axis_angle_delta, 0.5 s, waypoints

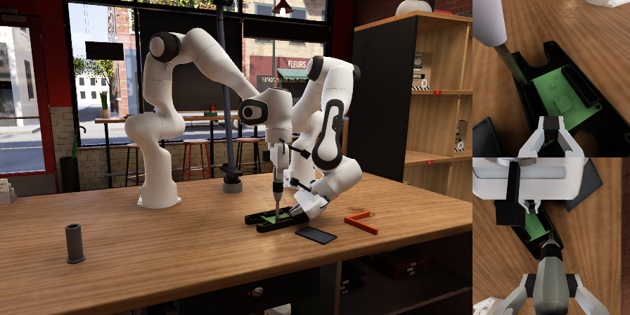R 483 -18 197, 1 0 -100, 94 -34 1, 34. L 462 62 40, -27 -77 -58, -94 34 -1, 0. Camera 1410 -541 451, -91 36 -18, 37 93 0

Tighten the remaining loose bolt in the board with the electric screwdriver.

right position: 0.3 -0.2 -0.1; rotation: 0.68 0.73 0.05 0.5; gripper: 0.0
left position: -0.1 0.0 -0.5; rotation: 0.85 0.47 0.23 0.3; gripper: 0.0
